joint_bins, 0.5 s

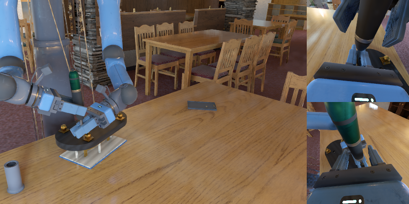R joints 14 9 94 67 -99 96, 513 -115 217, 16 89 -42, 99 -15 6, 60. L joints -19 13 71 69 -62 90, 521 -131 137, 15 -92 -35, -99 -13 -8, 14. Torso joints 724. Base. Camera 1291 -403 573, -74 55 -38, 58 81 3

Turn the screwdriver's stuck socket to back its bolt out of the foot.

128 128 128 128 128 128 161 120 113 147 119 163 150 0 128 128 128 128
